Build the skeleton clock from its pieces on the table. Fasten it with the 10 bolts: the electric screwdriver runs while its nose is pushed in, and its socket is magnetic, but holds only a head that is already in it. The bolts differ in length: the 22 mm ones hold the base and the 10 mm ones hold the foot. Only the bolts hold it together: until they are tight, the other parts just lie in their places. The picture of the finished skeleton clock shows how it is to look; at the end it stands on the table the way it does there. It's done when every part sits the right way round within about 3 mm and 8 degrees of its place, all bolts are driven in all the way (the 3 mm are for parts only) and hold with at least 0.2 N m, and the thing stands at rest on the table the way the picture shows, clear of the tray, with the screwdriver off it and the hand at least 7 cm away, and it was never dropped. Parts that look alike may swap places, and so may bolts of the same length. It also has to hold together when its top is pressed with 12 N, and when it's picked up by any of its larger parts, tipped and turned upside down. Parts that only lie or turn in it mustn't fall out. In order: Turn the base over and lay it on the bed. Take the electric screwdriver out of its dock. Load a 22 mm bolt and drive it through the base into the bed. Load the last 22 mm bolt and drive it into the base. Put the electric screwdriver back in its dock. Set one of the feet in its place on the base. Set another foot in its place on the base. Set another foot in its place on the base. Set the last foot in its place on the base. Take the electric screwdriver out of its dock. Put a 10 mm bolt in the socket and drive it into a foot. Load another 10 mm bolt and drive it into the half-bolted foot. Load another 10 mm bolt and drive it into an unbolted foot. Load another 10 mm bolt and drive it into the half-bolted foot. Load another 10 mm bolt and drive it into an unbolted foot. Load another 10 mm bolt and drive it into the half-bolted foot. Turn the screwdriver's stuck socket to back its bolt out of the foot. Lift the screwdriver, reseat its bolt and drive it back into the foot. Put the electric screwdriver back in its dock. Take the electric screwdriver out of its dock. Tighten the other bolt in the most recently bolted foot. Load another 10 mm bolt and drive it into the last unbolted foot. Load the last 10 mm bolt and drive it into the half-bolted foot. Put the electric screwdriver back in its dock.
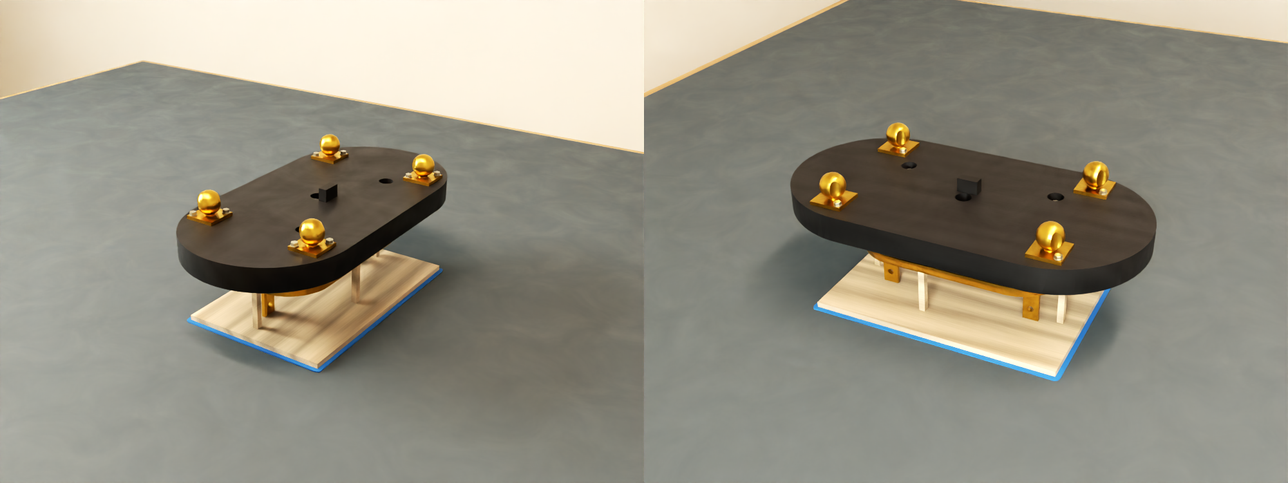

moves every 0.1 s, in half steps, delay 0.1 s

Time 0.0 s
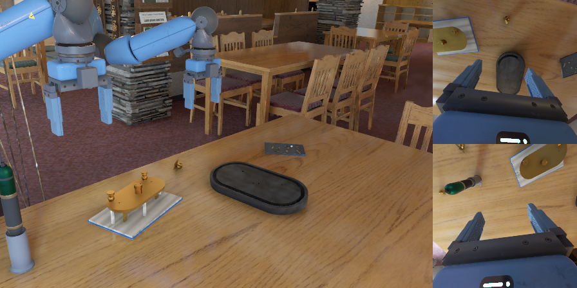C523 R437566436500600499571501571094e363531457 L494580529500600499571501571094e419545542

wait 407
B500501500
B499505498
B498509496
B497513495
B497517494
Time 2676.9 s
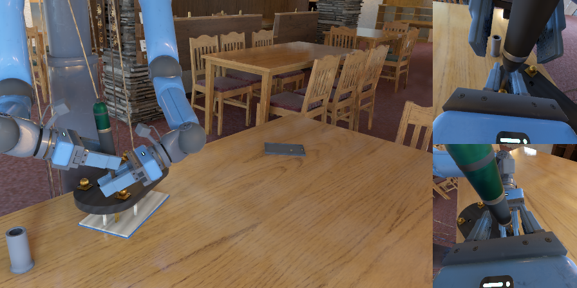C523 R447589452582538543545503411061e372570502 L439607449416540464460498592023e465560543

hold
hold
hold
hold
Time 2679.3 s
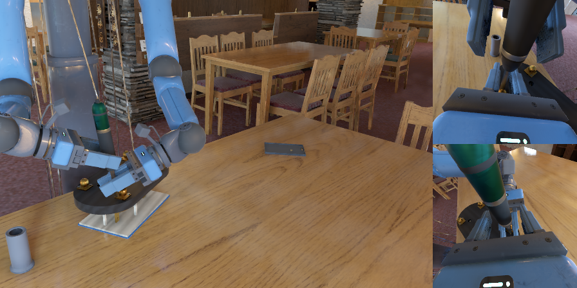C523 R447589452582538543546503411061e372570502 L439607449416541464460498592023e465560543

hold
hold
hold
hold
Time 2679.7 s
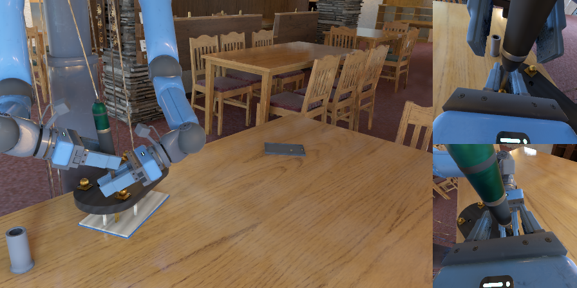C523 R447589452582538543546503411061e372570502 L439607449416541464460498592023e465560543

L500498500500500500503
L500498500498500500500
hold
L500500500498500500500
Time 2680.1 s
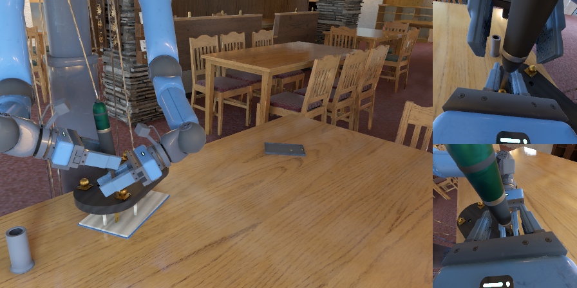C523 R447589452582538543546503411061e372570502 L439607449416540464460499592023e465560543

L500500500498500500474
hold
hold
hold
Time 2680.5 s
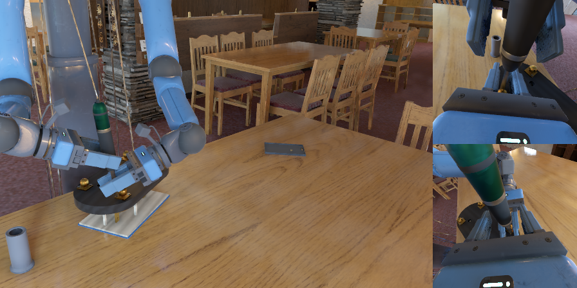C523 R447589452582538543546503411061e372570502 L439607449416540464460500592018e465560543

hold
hold
hold
L500498500500500500500
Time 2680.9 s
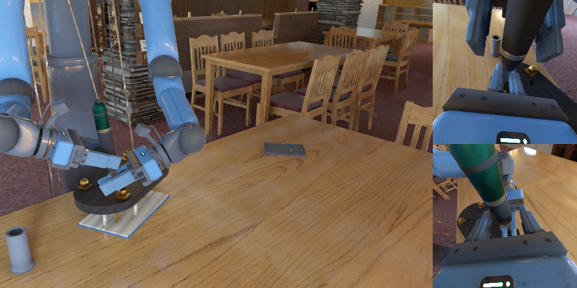C523 R447589452582538543546503411061e372570502 L439607449416540464460499592014e465560543

hold
L500498498500492500500
L499498496500484500500
L499498496498482500500
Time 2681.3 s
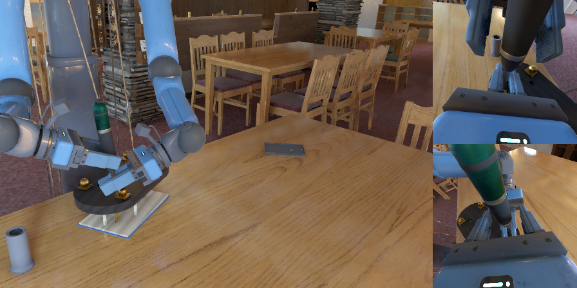C523 R447589452582538543546503411061e372570502 L439607449417541462458499591014e465561544

L501498496498482502500
L501498494500480502500
L501500496500480502500
L501500496498480500500
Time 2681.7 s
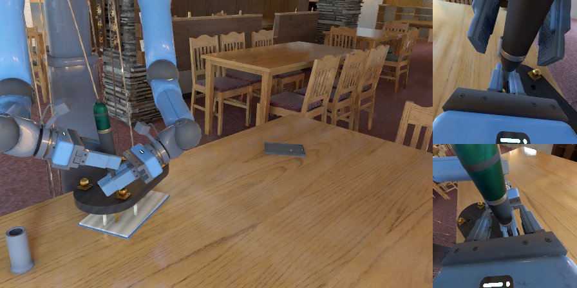C523 R447589452582538543546503411061e372570502 L440607448423541450446500584014e462565551

L501500496500482500500
L503500495500482502500
L503500495500480502500
L503500495500480500500
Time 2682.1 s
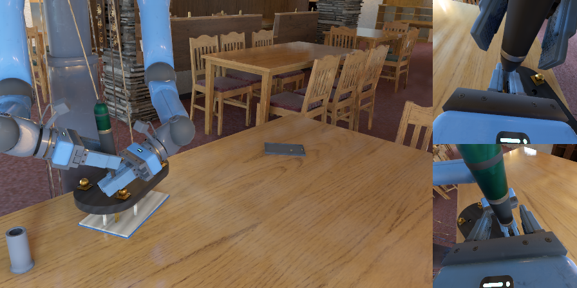C523 R447589452582538543546503411061e372570502 L440607447431540440434500575014e460568557

L503500495500480500500
L505500495500480502500
L505500495500482502500
L505498495500482502500
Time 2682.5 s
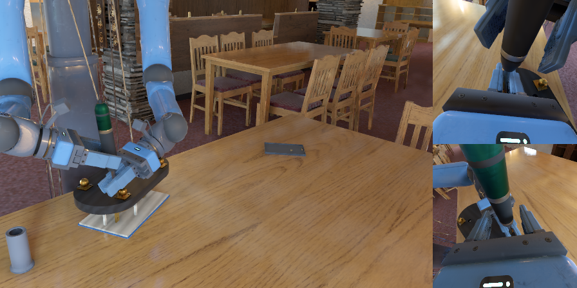C523 R447589452582538543546503411061e372570502 L441607446441541430424500564014e457570563

L505498495500480502500
L505498495500480500500
L505498495500480500500
L507500495500480500500
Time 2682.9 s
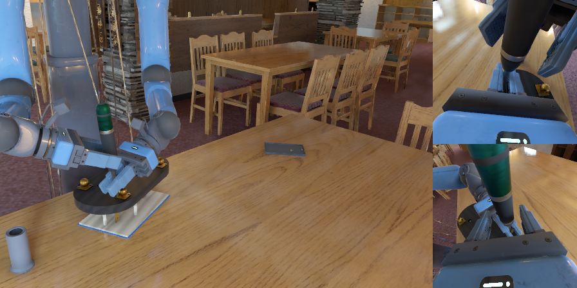C523 R447589452582538543546503411061e372570502 L442607446452541422415500553014e455572568

L505500495498482502500
L503500495498490502500
L504500497
hold
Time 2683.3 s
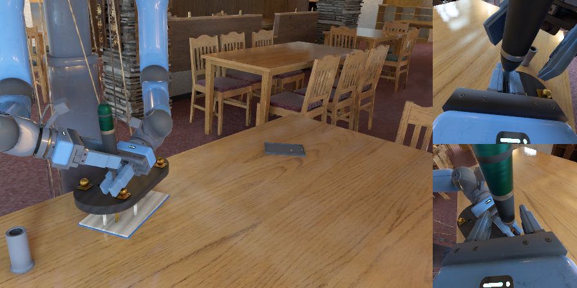C523 R447589452582538543546503411061e372570502 L443607445461540417409500543014e454572571

L502500498500500500500
hold
hold
R500500500500500502500 L501500496500500500515
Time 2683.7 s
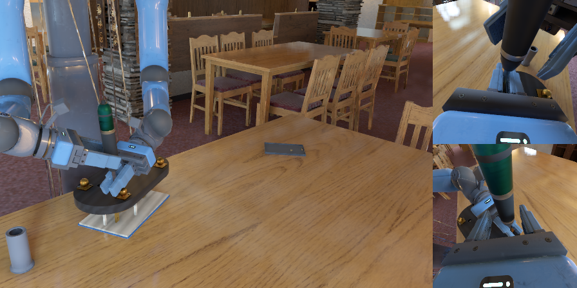C523 R447589452582538543546503411061e372570502 L443607445462541417409500542014e454572572

R502500500 L501500496500500500509
R504500497502500502500
R504500497502500502500
R502500498503500504500
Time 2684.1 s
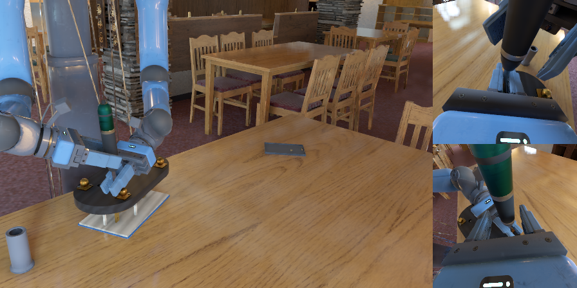C523 R447589452581539543545504411061e372570502 L443607446462541417409500542014e454572572

R502500498 L496504499500508502500
R502500500500500502500 L492502503500522502500
R502500502500500502500 L493500507500530502500
L493500507502532502500
